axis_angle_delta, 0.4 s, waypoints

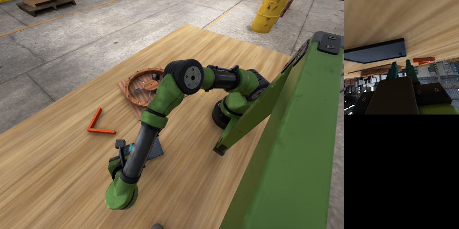R 261 428 42, 65 -39 -65, 52 86 0, 24. Camera 23 444 534, 34 -44 -83, -79 -61 0

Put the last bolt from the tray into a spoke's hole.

position: 0.0 0.1 -0.4; rotation: -0.55 0.83 0.06 0.3; gripper: 1.9
